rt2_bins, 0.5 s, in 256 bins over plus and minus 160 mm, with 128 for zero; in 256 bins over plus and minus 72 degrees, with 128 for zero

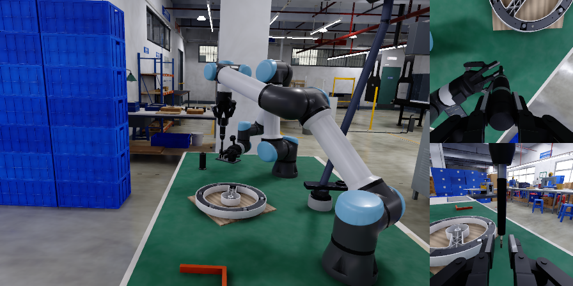R 427 -293 135, 50 87 0, 87 -50 0, 20. L 438 -273 328, 1 0 -100, 86 51 1, 29. Camera 462 1150 542, 1 -97 -23, -100 -2 3

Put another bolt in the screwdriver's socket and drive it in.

0 120 109 125 123 121 137 228 135 141 128 128 128 128 255
